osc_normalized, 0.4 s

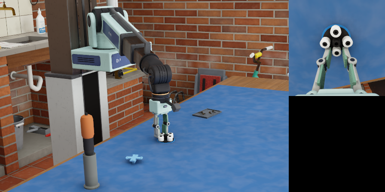R 536 -337 783, -1 -1 -100, -31 -95 2, 27. Base. Camera 1461 -1806 1379, -54 80 -25, 83 55 -4

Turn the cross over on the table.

[-0.002, -0.027, 0.222, -0.002, -0.029, 0.020, 0.45, 0.000, 0.000, 0.000]
